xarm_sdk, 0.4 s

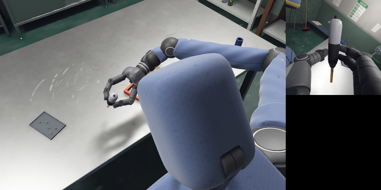R 631 -47 191, -33 91 -24, 78 41 47, 26, tips 0 -25 176, 15 24 177, -15 24 177. Base. Camera -23 142 997, 58 -30 -76, -45 -89 0
arm.set_servo_cartesian([631.3, -47.2, 191.0, 117.2, -58.3, 176.5])
arm.set_gripper_position(146)
arm.move_thumb(0.0, -24.6, 175.8)
arm.move_index(15.2, 24.1, 177.2)
arm.move_middle(-15.2, 24.2, 177.4)
base.move(0.0, 0.0, 0.0)

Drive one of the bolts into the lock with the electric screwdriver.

arm.set_servo_cartesian([620.5, 32.9, 153.3, 118.1, -44.5, 180.3])
arm.set_gripper_position(66)
arm.move_thumb(0.0, 3.6, 163.7)
arm.move_index(15.2, 2.0, 168.9)
arm.move_middle(-15.2, 0.5, 167.7)
base.move(0.0, 0.1, 0.0)
